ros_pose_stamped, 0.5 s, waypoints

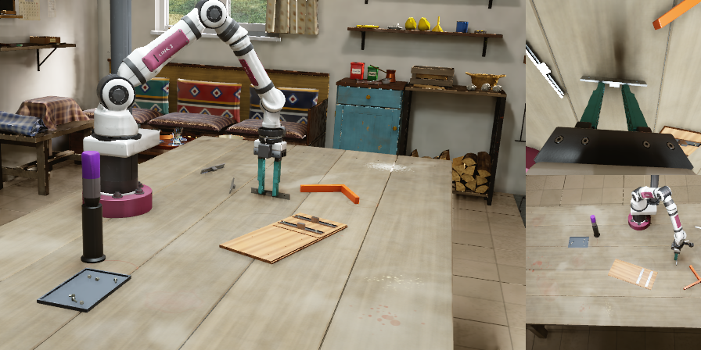R 321 251 780, 0 0 -100, 98 -19 0, 32. Camera 752 -1339 1242, -26 93 -25, 96 28 4
pose: {position: {x: 0.3210, y: 0.2512, z: 0.7800}, orientation: {x: -0.771, y: -0.637, z: -0.002, w: 0.000}}
gripper: {position: 0.0317}

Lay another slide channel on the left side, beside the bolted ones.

pose: {position: {x: 0.3243, y: 0.2691, z: 0.7799}, orientation: {x: -0.771, y: -0.637, z: -0.003, w: 0.001}}
